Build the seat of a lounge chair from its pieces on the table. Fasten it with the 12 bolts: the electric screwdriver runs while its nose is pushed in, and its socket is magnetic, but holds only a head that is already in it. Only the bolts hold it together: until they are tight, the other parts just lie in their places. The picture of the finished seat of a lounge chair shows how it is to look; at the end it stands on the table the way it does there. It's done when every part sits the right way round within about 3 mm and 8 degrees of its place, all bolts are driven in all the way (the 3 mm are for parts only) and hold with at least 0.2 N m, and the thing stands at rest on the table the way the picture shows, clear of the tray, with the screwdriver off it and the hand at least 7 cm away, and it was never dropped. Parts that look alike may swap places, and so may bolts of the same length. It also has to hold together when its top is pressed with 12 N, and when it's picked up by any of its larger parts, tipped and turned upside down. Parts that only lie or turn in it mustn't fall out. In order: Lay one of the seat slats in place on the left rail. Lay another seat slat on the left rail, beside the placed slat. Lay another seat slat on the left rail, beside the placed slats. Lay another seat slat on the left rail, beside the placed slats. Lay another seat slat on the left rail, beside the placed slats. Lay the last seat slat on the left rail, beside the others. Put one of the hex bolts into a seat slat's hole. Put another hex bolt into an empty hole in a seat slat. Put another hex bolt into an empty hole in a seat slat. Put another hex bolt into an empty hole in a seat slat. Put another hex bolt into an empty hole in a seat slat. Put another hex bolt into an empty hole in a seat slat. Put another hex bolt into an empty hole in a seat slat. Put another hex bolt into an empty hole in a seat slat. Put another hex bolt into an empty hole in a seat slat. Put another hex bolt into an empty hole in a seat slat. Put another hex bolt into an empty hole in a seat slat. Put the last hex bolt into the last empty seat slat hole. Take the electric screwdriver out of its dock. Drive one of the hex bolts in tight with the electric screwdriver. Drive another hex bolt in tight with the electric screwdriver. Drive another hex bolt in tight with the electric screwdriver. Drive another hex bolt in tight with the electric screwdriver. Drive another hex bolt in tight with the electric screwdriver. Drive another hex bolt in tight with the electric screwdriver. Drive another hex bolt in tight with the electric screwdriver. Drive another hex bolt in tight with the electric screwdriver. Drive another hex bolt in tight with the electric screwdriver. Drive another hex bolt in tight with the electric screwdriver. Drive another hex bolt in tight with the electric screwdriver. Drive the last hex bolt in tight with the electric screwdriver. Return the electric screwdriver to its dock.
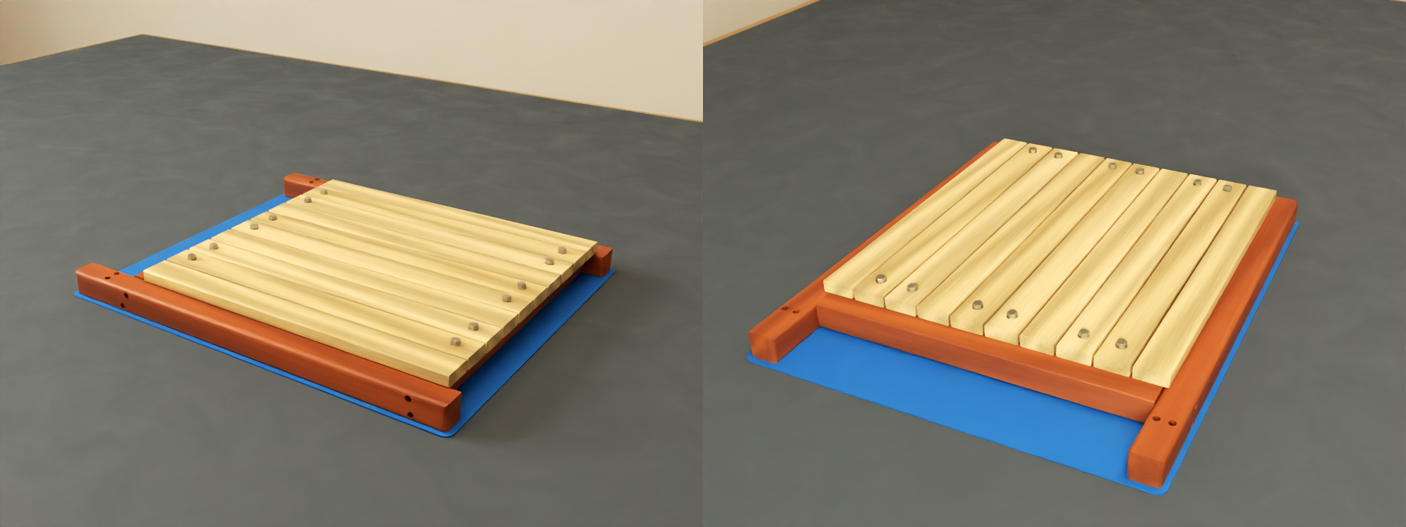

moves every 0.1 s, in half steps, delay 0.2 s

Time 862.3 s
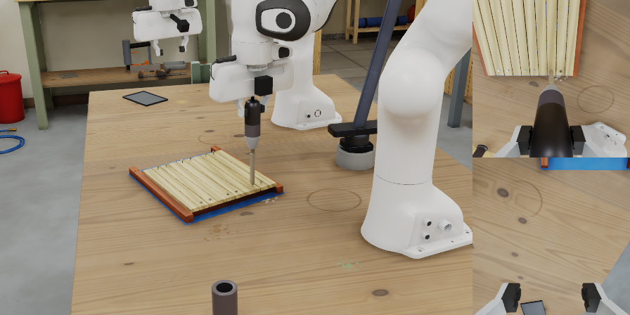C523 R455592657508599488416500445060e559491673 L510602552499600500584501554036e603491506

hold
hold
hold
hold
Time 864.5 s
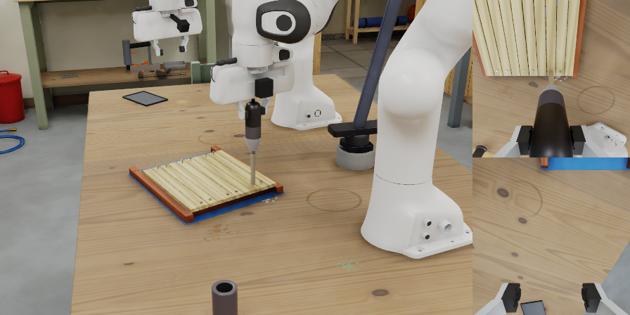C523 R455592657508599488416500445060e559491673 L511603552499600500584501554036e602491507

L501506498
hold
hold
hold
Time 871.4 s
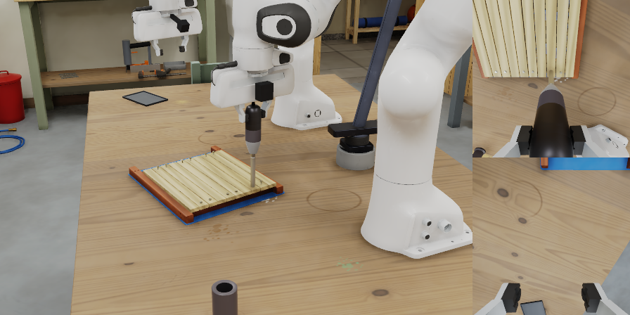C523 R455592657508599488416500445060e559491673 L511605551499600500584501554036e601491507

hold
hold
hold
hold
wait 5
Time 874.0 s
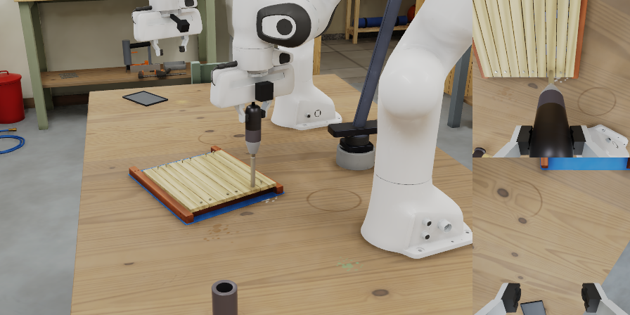C523 R455592657508599488416500445060e559491673 L511605551499600500584501554036e601491507

L503476502
L505458503
L514456512
L524476518
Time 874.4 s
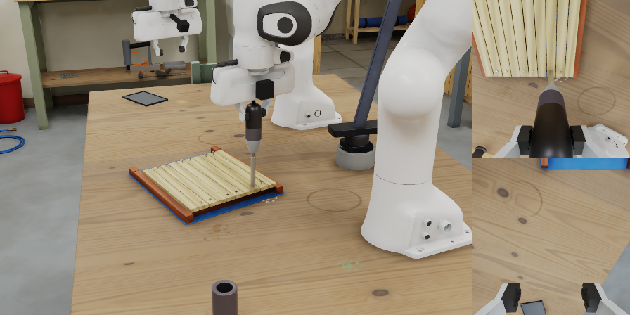C523 R455592657508599488416500445060e559491673 L511603552498600500584502555036e603491507

L523496515
L514502507
hold
hold
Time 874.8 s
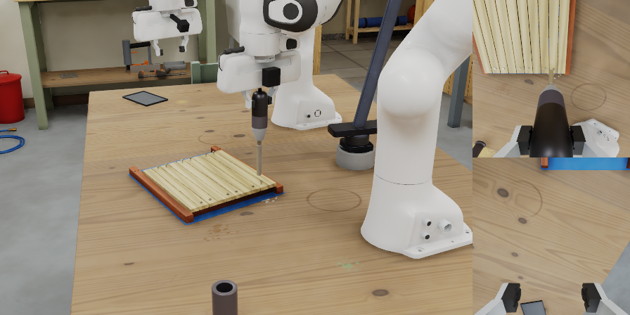C523 R455592657508599488416500445060e559491673 L515598554499600500584501555036e609493504

hold
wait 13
L499500502
L499504502
L501506503
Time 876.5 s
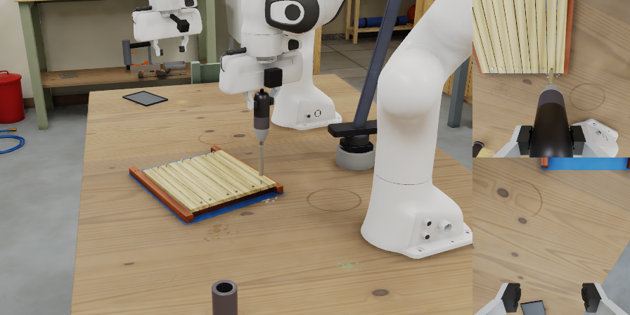C523 R455592657508599488416500445060e559491673 L516598554499600500584501554036e609493504

L500504500
L500504500
L500504500
L500504500
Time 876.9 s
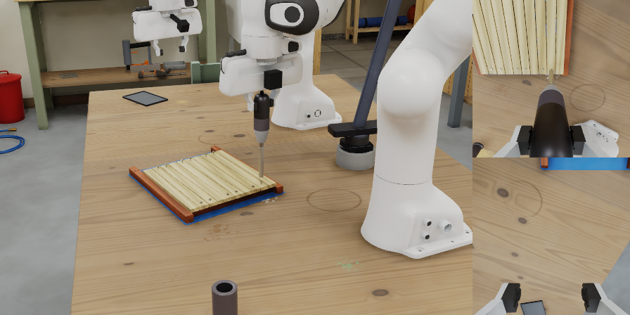C523 R455592657508599488416500445060e559491673 L516600555499600500584501554036e608493504

L500504500
hold
hold
hold
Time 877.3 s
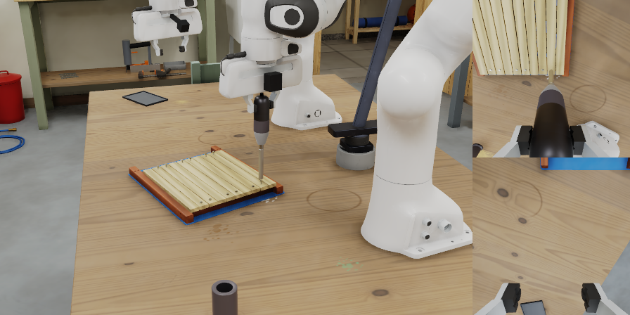C523 R455592657508599488416500445060e559491673 L515601555499600500584501554036e607492505

L500498500
L500500500
hold
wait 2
L500500500
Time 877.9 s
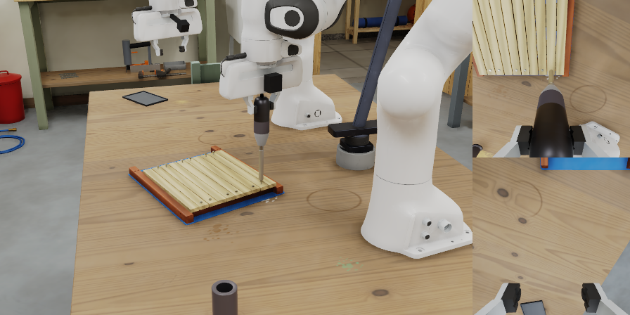C523 R455592657508599488416500445060e559491673 L516601555499600500584501554036e607492505

hold
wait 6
L500502500
L500504500
hold
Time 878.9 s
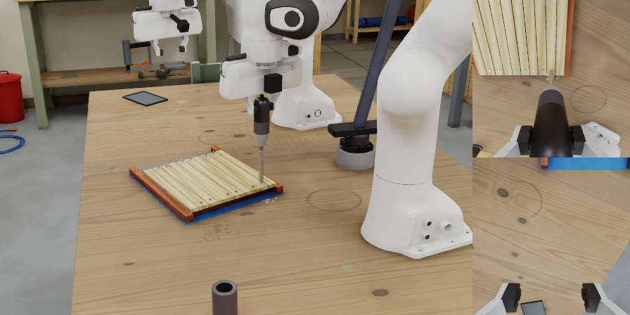C523 R455592657508599488416500445060e559491673 L516602555499600500584501554036e606492505

hold
hold
hold
Le494498491
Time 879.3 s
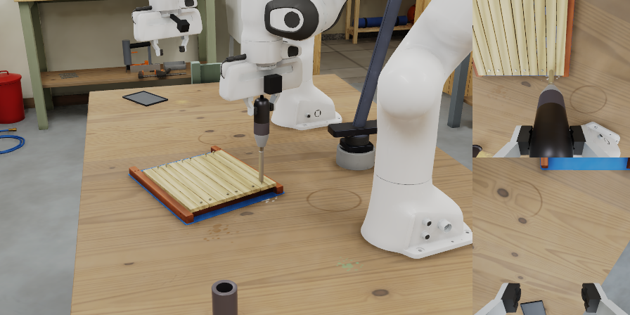C523 R455592657508599488416500445060e559491673 L516602555499600500584501554036e606492505

L500502500
L500504500
L500506500
hold
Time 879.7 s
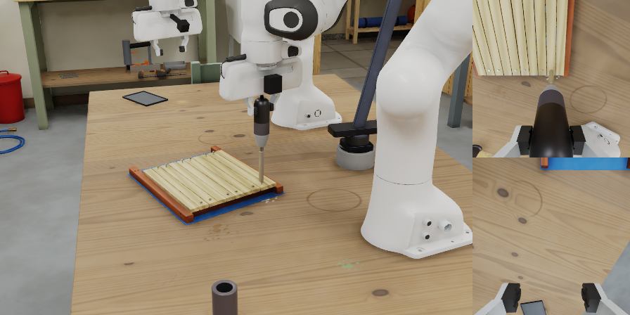C523 R455592657508599488416500445060e559491673 L516602555499600500584501554036e605492504

hold
L501504498
L501506498
hold
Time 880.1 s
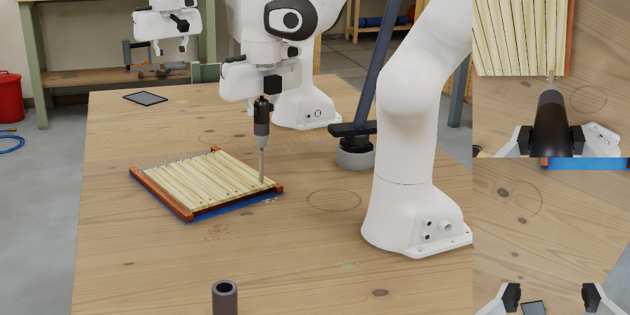C523 R455592657508599488416500445060e559491673 L516602555499600500584501554036e605492504

hold
hold
L500504500
L500506500
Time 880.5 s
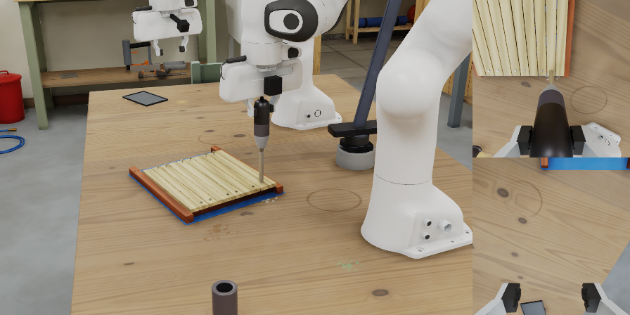C523 R455592657508599488416500445060e559491673 L516603555499600500584501554036e605492504

hold
hold
hold
L502506501
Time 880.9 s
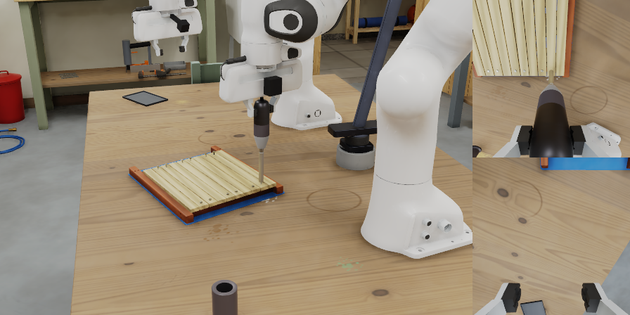C523 R455592657508599488416500445060e559491673 L515603555499600500584501554036e604492504

hold
hold
hold
L501506498
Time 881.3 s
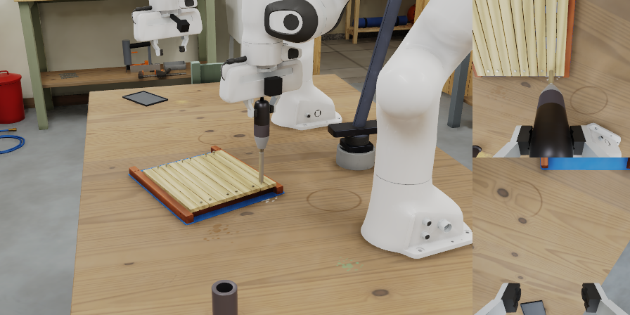C523 R455592657508599488416500445060e559491673 L516603555499600500584501554036e604492504

hold
hold
hold
hold
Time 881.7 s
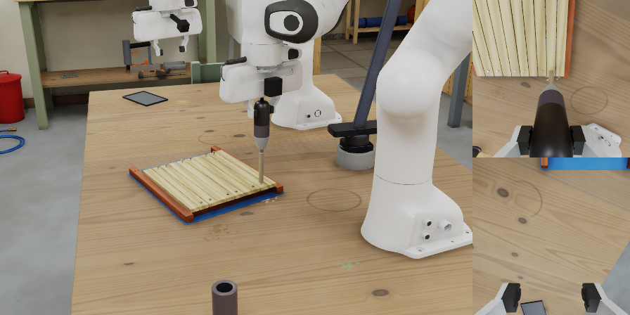C523 R455592657508599488416500445060e559491673 L516603555499600500584501554036e604492504

L500506500
hold
hold
hold
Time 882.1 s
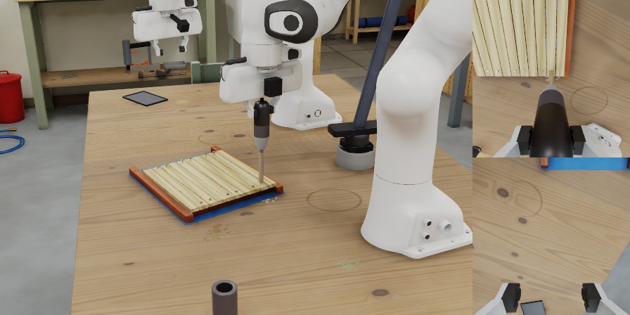C523 R455592657508599488416500445060e559491673 L516604555499600500584501554036e604491504

hold
L501506498
hold
L500508500
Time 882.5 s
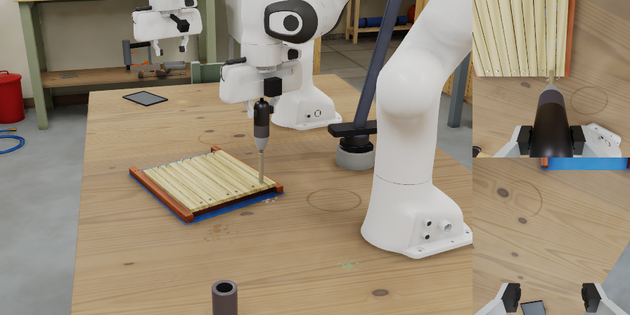C523 R455592657508599488416500445060e559491673 L516604555499600500584501554036e604491504

hold
hold
hold
L503506499
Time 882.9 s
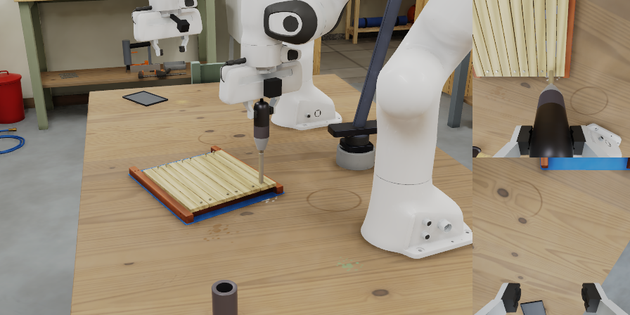C523 R455592657508599488416500445060e559491673 L515604555499600500584501554036e603491505

hold
hold
hold
hold
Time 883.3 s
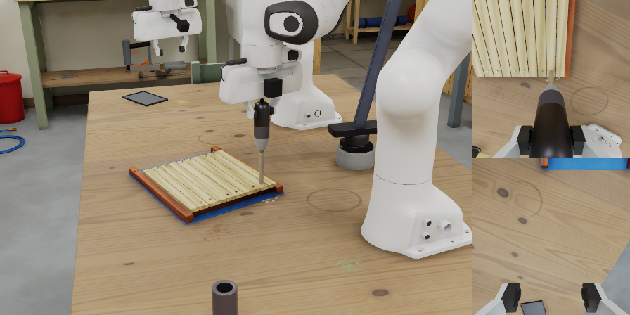C523 R455592657508599488416500445060e559491673 L516604555499600500584501554036e604491505

L500506500
hold
L501508498
hold
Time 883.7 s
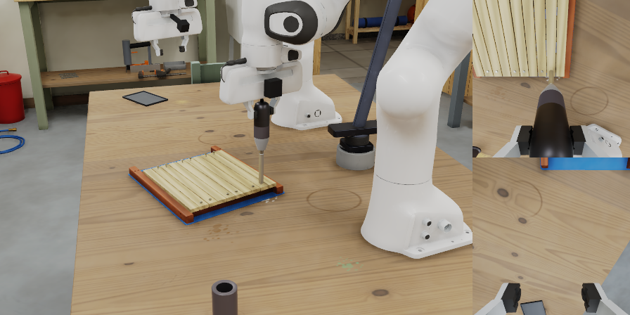C523 R455592657508599488416500445060e559491673 L516604555499600500584501554036e604491505

hold
hold
hold
L500508500
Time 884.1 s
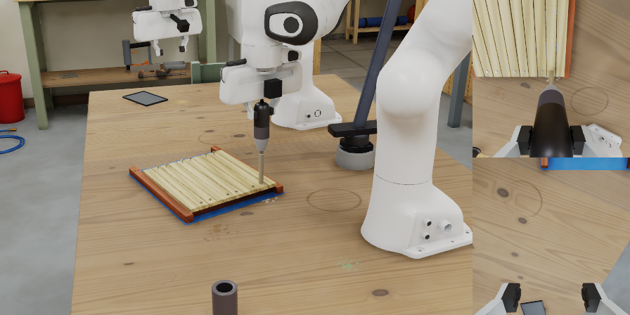C523 R455592657508599488416500445060e559491673 L516604555499600500584501554036e603491505

hold
hold
hold
hold
